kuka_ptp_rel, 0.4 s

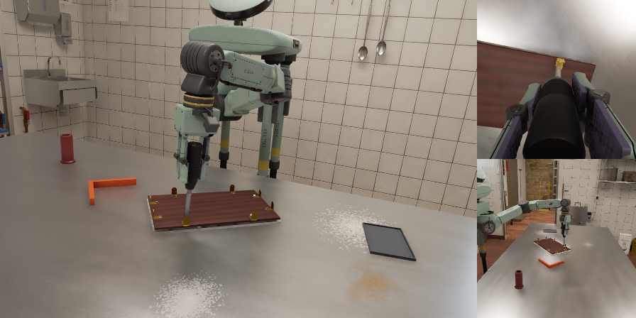R joints -51 109 88 67 71 97 -67, 819 159 140, 2 -5 -100, 76 -65 5, 34. Torso joints 543. Base. Camera 1494 492 403, -91 -30 -29, -34 94 8

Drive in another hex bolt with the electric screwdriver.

PTP_REL {A1 -1.98, A2 -0.83, A3 -1.32, A4 1.26, A5 -0.29, A6 -1.10, A7 3.40}
GRIP(0.4)
